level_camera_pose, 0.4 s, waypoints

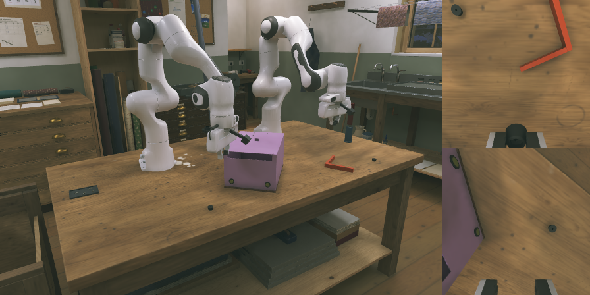R -3 402 1132, 0 100 0, -43 0 -90, 36. L 560 399 1561, 1 100 0, -86 1 -51, 18. Camera 592, -1 32 95, 100 3 0
R499601533500600500457500410036 L640600640501600500414501449018

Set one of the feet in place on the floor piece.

R488623515500600500452500412036 L606591628500600500414500449014
